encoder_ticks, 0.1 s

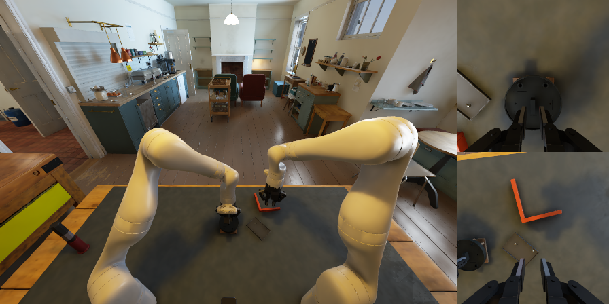R joints 14 20 -5 109 3 52 -28, 424 -214 179, -1 -1 -100, -12 -99 1, 24. L joints 39 38 -7 99 4 43 -43, 397 1 83, -2 -2 -100, 7 100 -2, 20. Camera -72 0 843, 82 0 -58, 0 -100 0
2205,2271,1986,3287,2083,2643,1734,24,2489,2476,1972,3179,2092,2537,1560,20

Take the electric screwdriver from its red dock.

2193,2298,1944,3304,2110,2606,1876,8,2469,2424,1966,3188,2087,2582,1579,56
